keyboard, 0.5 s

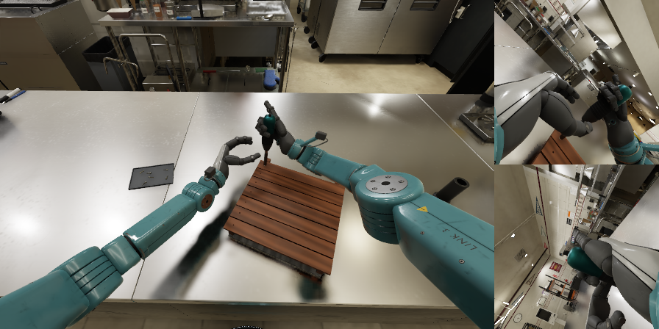R 13 366 483, -89 -41 -19, -24 7 97, 0, tips 66 97 78, 20 30 83, 5 25 68. L 16 451 475, 94 -7 33, 33 -1 -94, 56, tips 15 -11 124, 20 -83 125, 4 -82 125. Base. Head 0 48. Camera 591, 0 74 67, 100 0 0

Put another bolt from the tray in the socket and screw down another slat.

R> d1 r3 w2 e1 L> a23 f2 s7
